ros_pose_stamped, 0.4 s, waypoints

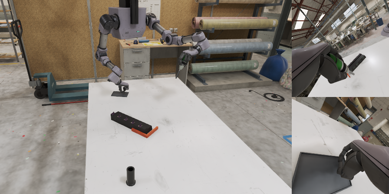R 154 -154 14, 5 11 -99, -24 97 10, 0, tips 15 40 108, 21 51 110, 5 44 67, -12 41 59, -27 39 54. L 650 50 382, -5 -43 -90, 7 90 -44, 29, tips 15 -20 124, 22 -64 125, 5 -64 124, -12 -43 56, -28 -40 51. Base. Camera 1629 -1036 831, -71 55 -45, 60 80 2
right_pose: {position: {x: 0.1540, y: -0.1539, z: 0.0143}, orientation: {x: -0.117, y: 0.991, z: 0.054, w: 0.032}}
right_gripper: {position: 0.0000}
right_thumb: {thumb_x: 0.0151, thumb_y: 0.0405, thumb_z: 0.1081}
right_index: {index_x: 0.0212, index_y: 0.0513, index_z: 0.1097}
right_middle: {middle_x: 0.0050, middle_y: 0.0436, middle_z: 0.0670}
right_ring: {ring_x: -0.0116, ring_y: 0.0414, ring_z: 0.0594}
right_little: {little_x: -0.0274, little_y: 0.0389, little_z: 0.0539}
left_pose: {position: {x: 0.6497, y: 0.0496, z: 0.3823}, orientation: {x: -0.042, y: -0.974, z: 0.223, w: 0.016}}
left_gripper: {position: 0.0288}
left_thumb: {thumb_x: 0.0148, thumb_y: -0.0203, thumb_z: 0.1241}
left_index: {index_x: 0.0220, index_y: -0.0643, index_z: 0.1249}
left_middle: {middle_x: 0.0050, middle_y: -0.0639, middle_z: 0.1243}
left_ring: {ring_x: -0.0118, ring_y: -0.0426, ring_z: 0.0557}
left_little: {little_x: -0.0277, little_y: -0.0398, little_z: 0.0510}
base: {forward: 0.0000, left: 0.0000, turn_left: 0.000}

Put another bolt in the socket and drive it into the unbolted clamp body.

right_pose: {position: {x: 0.1546, y: -0.1548, z: 0.0289}, orientation: {x: -0.117, y: 0.991, z: 0.054, w: 0.032}}
right_gripper: {position: 0.0003}
right_thumb: {thumb_x: 0.0162, thumb_y: 0.0445, thumb_z: 0.1062}
right_index: {index_x: 0.0213, index_y: 0.0466, index_z: 0.1067}
right_middle: {middle_x: 0.0050, middle_y: 0.0436, middle_z: 0.0677}
right_ring: {ring_x: -0.0114, ring_y: 0.0415, ring_z: 0.0593}
right_little: {little_x: -0.0272, little_y: 0.0390, little_z: 0.0538}
left_pose: {position: {x: 0.6498, y: 0.0499, z: 0.3832}, orientation: {x: -0.042, y: -0.974, z: 0.223, w: 0.016}}
left_gripper: {position: 0.0137}
left_thumb: {thumb_x: 0.0187, thumb_y: -0.0534, thumb_z: 0.1140}
left_index: {index_x: 0.0210, index_y: -0.0435, index_z: 0.1169}
left_middle: {middle_x: 0.0050, middle_y: -0.0459, middle_z: 0.1153}
left_ring: {ring_x: -0.0116, ring_y: -0.0427, ring_z: 0.0556}
left_little: {little_x: -0.0275, little_y: -0.0399, little_z: 0.0509}
base: {forward: 0.0001, left: -0.0001, turn_left: 0.000}
